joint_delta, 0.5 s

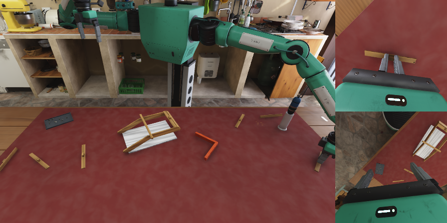R joints 93 51 -61 121 -71 115 -105, 443 -231 464, 0 0 -100, 0 100 0, 110. L joints 62 86 -134 41 -25 49 8, 191 932 17, -1 1 -100, 98 -21 -1, 17. Torso joints 685. Base. Camera 1039 583 700, -69 -41 -60, -52 85 1

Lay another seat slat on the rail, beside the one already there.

R500500500500500500500500 L552539526542403509537491 B500500500
